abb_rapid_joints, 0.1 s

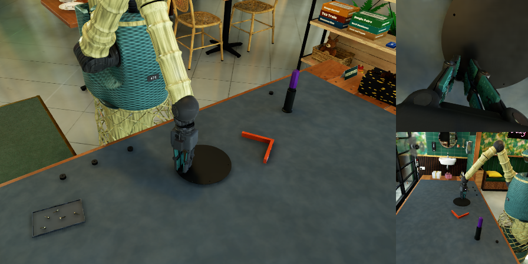R joints 147 -8 2 111 5 -35 62, 701 -165 33, 3 -5 -100, 87 50 0, 20. Torso joints 430. Camera 1401 -633 830, -63 48 -61, 58 81 3
MoveAbsJ [147.0,-8.3,1.5,110.7,5.3,-34.7,61.5], vmax, fine, tool0;
g_MoveTo 19.8;
Set_torso [430.2];

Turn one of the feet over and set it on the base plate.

MoveAbsJ [146.6,-8.3,1.5,110.7,5.3,-34.2,61.5], vmax, fine, tool0;
g_MoveTo 12.8;
